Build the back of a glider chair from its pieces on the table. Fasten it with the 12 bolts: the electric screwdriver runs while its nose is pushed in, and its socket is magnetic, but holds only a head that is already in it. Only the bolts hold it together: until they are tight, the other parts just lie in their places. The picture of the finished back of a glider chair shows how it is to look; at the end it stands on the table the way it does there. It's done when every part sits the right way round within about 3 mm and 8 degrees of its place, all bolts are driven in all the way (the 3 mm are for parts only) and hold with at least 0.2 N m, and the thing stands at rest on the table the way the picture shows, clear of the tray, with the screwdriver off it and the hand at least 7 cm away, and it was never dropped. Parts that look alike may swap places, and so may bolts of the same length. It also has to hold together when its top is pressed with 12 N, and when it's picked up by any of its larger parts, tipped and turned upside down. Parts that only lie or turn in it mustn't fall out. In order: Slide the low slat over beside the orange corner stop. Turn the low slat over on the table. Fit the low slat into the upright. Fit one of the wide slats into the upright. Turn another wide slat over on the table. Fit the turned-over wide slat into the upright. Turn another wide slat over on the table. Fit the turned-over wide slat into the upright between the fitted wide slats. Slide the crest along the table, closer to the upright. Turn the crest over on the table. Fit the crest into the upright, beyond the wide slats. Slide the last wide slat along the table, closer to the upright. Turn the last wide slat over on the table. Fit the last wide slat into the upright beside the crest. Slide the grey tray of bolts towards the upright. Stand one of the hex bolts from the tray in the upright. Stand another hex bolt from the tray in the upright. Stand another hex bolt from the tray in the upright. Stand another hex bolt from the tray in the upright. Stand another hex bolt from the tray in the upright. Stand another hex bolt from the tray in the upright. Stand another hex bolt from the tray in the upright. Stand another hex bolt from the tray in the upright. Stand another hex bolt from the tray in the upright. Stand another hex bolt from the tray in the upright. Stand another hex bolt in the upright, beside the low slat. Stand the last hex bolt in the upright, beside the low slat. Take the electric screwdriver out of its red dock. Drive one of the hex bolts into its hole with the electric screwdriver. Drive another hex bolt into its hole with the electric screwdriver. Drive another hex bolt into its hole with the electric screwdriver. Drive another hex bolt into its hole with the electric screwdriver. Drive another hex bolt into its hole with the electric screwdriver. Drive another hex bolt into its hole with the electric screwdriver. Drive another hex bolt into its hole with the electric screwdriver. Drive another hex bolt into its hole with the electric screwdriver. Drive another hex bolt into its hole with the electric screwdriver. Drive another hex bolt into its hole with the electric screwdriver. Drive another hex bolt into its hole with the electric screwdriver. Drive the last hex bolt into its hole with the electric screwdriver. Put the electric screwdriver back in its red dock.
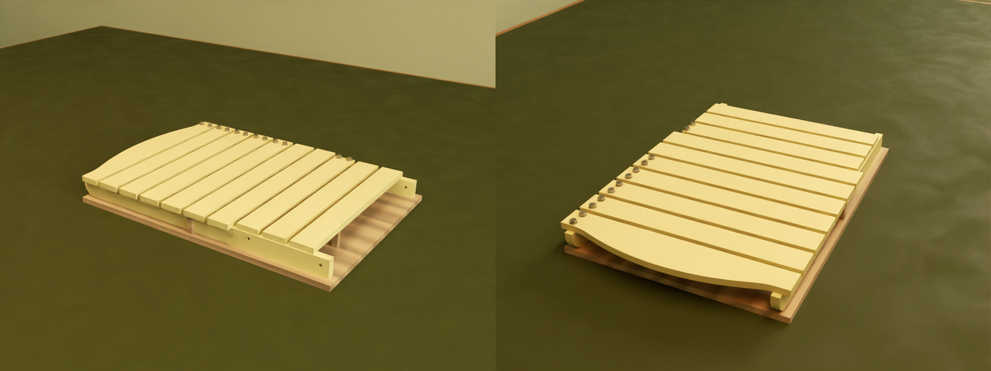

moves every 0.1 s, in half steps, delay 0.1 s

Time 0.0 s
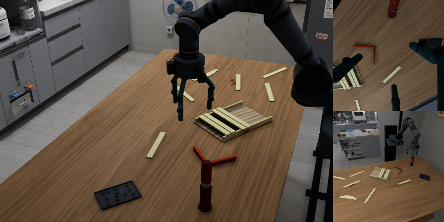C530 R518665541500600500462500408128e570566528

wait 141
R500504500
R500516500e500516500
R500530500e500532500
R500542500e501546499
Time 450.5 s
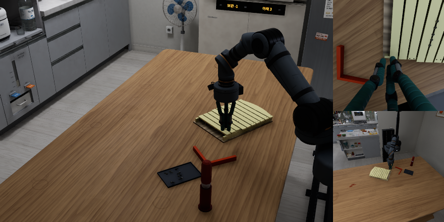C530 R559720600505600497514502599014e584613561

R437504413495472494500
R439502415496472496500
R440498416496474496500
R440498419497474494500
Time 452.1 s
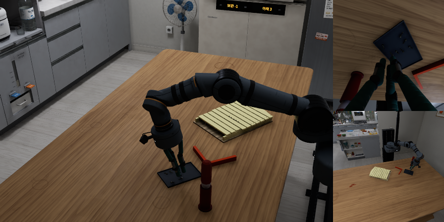C530 R510724533526597503444512582014e547636525

hold
hold
hold
hold
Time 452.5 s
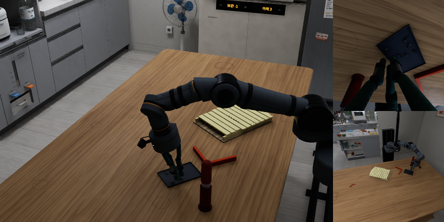C530 R509726532526597503443513581014e546638524

hold
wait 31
R497500500500500503500
R494500500498500507500
R489502500498500513500
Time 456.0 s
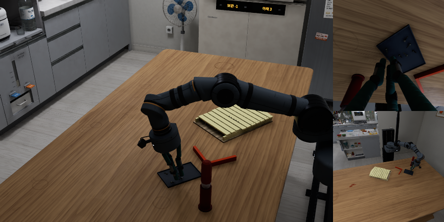C530 R509726532525597503443512581014e546637524

R484504498498498524500e529466484
R480506497496498531500
R479504495496498534500
R476502498498498535500
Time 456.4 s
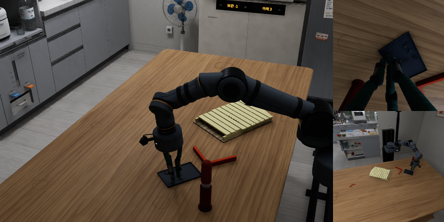C530 R505727531509600501441505581014e552631522

R476504498498500535500
R480506497498500530500
R487508498498498521500
R490510501498498513500
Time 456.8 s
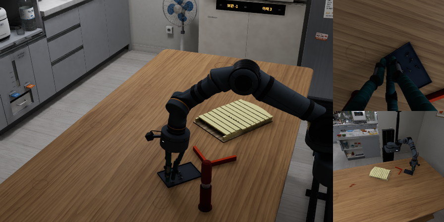C530 R501728531485599498441492580014e560624520

R496510501500500506500
R500510500
R501508499
R500504500
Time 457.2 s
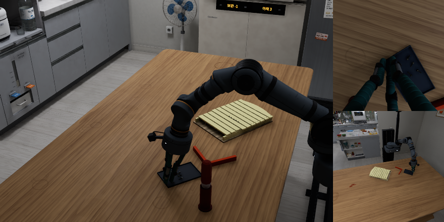C530 R500730531479598498441489580014e562624519

R500502500
hold
R500502500
hold
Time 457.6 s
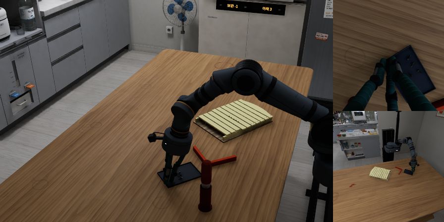C530 R500731531479598498441489580014e562625519

R499502501
R496502504
R494504505
R494504505
R494502505
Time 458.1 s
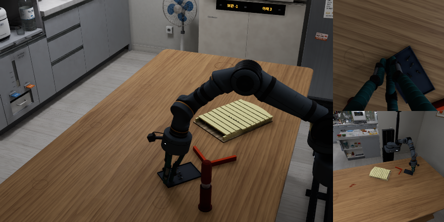C530 R499731531479598498441489580013e561625520

R493502504
R494502503
R497502503
hold
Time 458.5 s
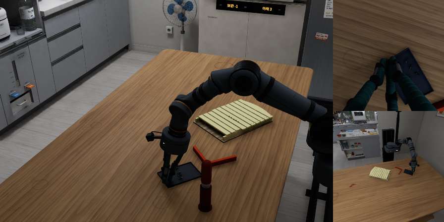C530 R498731532479598498441489580014e560626521

hold
R500500500
R499498499
R499494499
